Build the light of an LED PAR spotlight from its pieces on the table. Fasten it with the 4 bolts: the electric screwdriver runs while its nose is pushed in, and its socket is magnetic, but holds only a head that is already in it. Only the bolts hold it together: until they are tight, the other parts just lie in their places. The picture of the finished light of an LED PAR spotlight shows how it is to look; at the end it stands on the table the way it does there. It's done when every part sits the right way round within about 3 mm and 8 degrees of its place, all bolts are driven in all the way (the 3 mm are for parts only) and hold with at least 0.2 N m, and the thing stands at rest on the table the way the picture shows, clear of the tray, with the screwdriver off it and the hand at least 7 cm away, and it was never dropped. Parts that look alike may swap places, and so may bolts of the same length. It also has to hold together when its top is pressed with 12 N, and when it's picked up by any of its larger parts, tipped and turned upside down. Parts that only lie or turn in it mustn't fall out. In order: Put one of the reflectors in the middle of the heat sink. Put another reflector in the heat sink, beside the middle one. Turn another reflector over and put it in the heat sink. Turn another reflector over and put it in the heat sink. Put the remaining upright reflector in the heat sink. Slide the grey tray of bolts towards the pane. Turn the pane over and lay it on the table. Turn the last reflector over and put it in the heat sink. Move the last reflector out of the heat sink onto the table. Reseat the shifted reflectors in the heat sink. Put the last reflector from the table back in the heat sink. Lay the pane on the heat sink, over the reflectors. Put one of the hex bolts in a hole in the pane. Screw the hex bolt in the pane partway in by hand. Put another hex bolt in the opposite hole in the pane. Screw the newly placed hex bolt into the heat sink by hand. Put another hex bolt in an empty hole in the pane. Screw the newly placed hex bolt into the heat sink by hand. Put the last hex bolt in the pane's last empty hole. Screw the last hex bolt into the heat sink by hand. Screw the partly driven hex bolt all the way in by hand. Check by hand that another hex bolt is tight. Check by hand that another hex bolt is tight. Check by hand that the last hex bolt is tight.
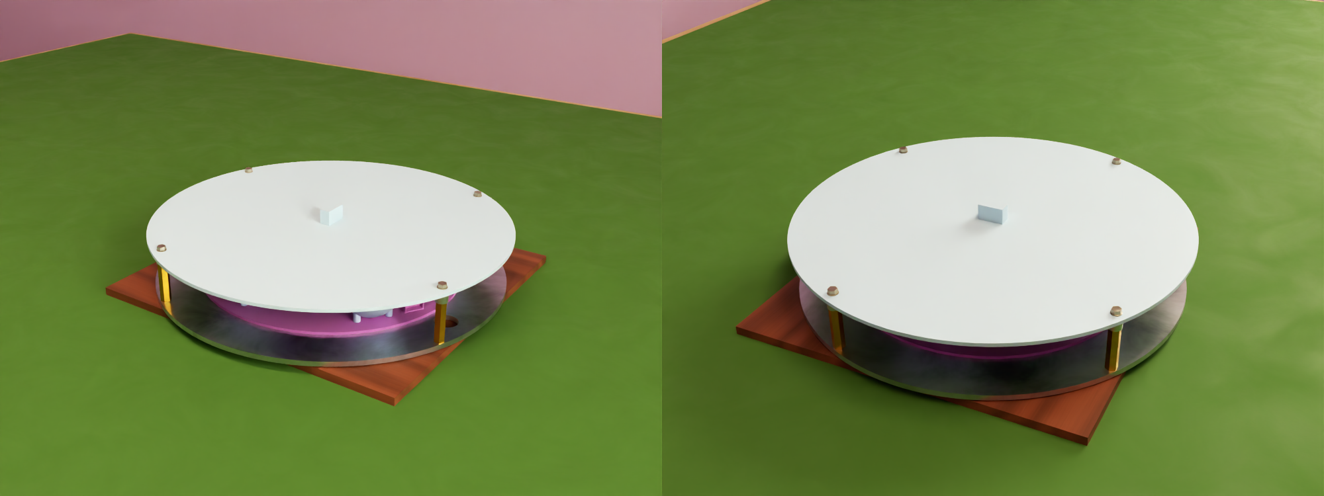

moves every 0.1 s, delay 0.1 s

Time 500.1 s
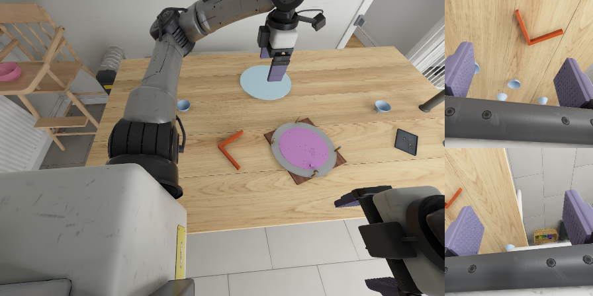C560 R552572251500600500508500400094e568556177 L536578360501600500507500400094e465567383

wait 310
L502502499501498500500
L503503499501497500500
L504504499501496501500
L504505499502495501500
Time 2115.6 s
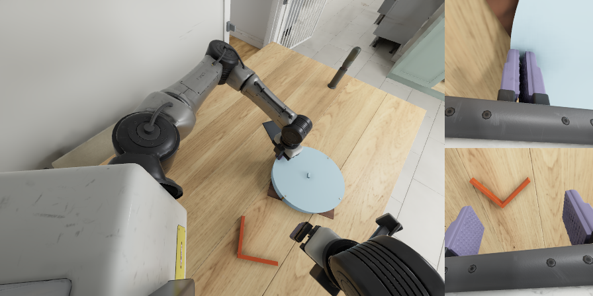C560 R550604246513598512570500428094e568576164 L562658330502600500536499407005e498584376

L498505499
L499500499500501501500
L499499499
L499498500500500501515
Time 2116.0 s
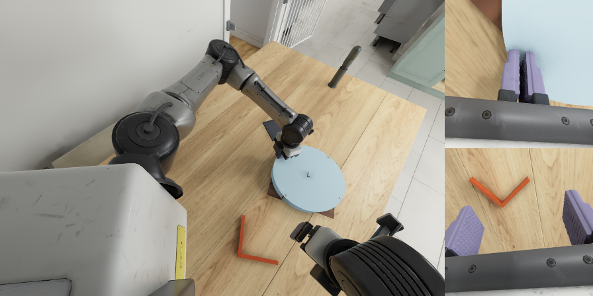C560 R550603246513598512570500428094e568576165 L562657331501600500530500405005e499584376

L500498500500500500511
hold
hold
hold
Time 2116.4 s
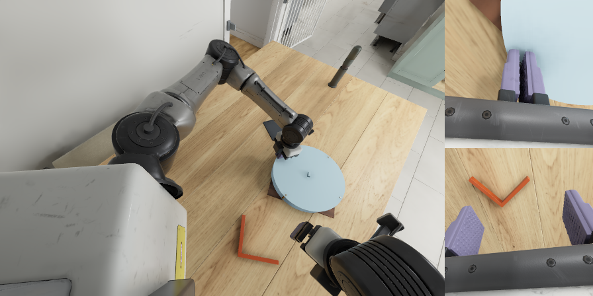C560 R550603246513598512570500428094e568576165 L562657331502600500530500405012e499584376

hold
hold
hold
hold
hold
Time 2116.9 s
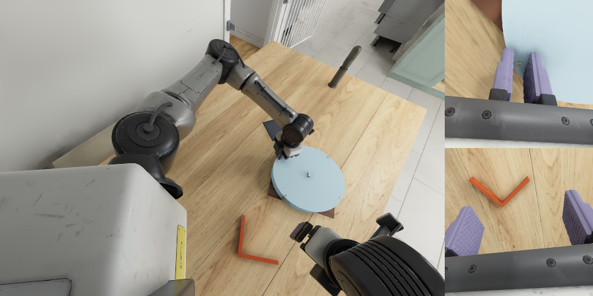C560 R550604246513598512570500428094e568576165 L562657331501600500530500405016e499584376

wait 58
L500500500500500500508
L500494499
L500486497
L500483487500502500500
L499487472500504501500
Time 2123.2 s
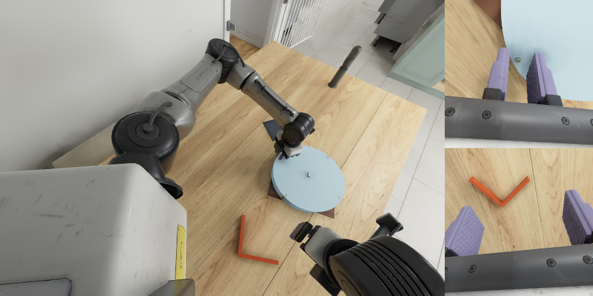C560 R550604246513598512570500428094e568576165 L562653330501600500530500405024e499583376

L499493459500505501500
L499497453500506500500e528505487
L498499452500507500500
L497500452500507500500
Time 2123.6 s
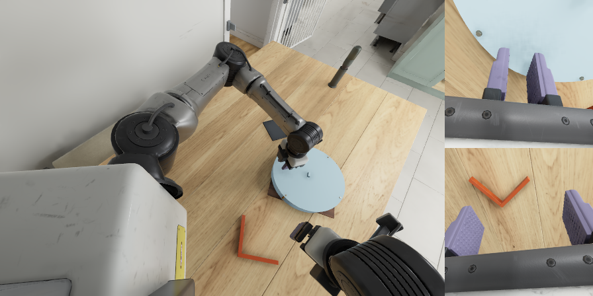C560 R550603246513598512570500428094e568576165 L561650313501600500522500402024e509584371

L496500455500506500500
L496500460499505500500
L497501470499504500500
L497502478
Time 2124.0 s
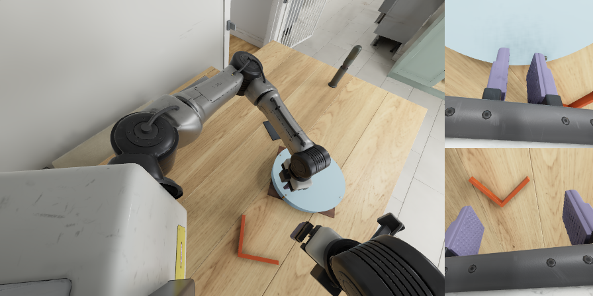C560 R550603246513598512570500428094e568576165 L560650295501600500514500401024e519588364

L498503485500502500500
L499504490
L500504495
L500504497
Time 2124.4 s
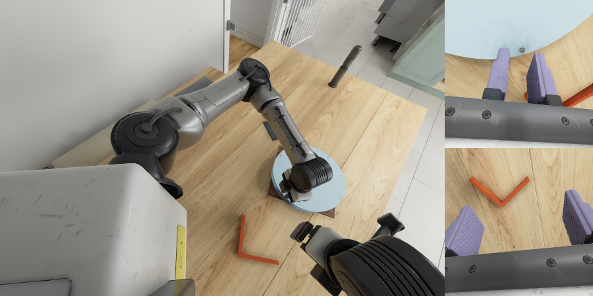C560 R550603246513598512570500428094e568576165 L559651289501600500512500401024e522590361

L500504499
L500504499
hold
L500501500
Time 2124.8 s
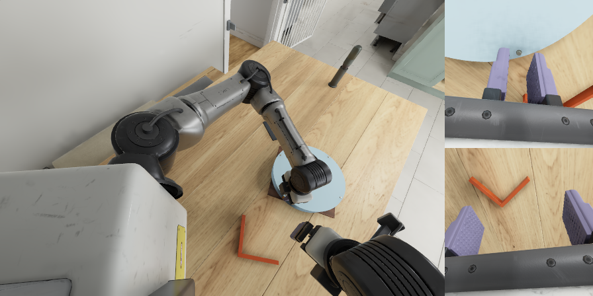C560 R550603246513598512570500428094e568576165 L559653289501600500512500401024e523591361

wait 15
L500500500500500500492
L500502500
L501505500
L501507500e502499499
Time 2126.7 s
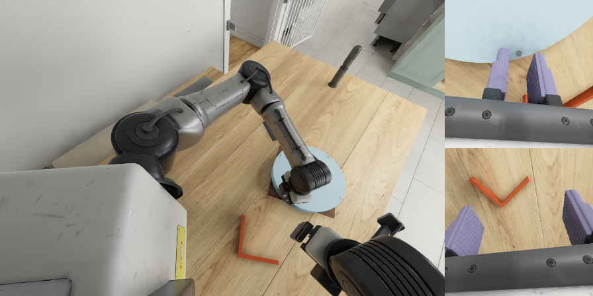C560 R550603246513598512570500428094e568576165 L559654289501600500512500401019e522591361

L501506500
L501504501
L500503501
hold
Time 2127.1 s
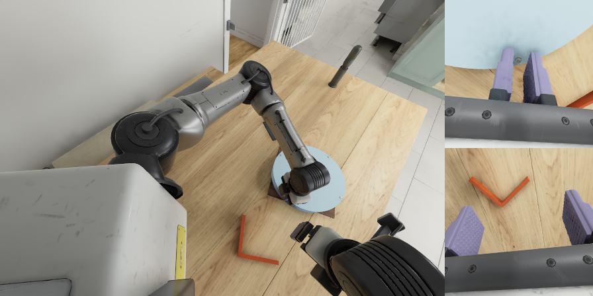C560 R550603246513598512570500428094e568576165 L559656289501600500512500401016e523591360

L500501500
hold
hold
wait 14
L500500500500494500500
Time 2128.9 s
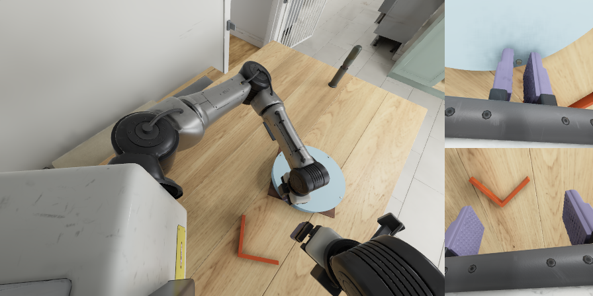C560 R550603246513598512570500428094e568576165 L559656289501600500512500401016e523591360

L500500500500486500500
L500500500500474500500
L500500500500463500500
L500500500500457500500
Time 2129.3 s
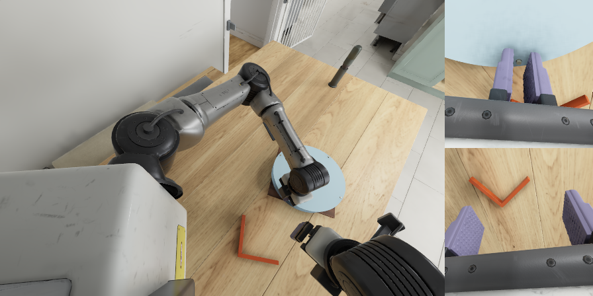C560 R550603246513598512570500428094e568576165 L559656289501600500545500411016e522593360

L500500500500456500500
L500500500500456500500e498505499
L500500500501456500500
L500500500501456500500
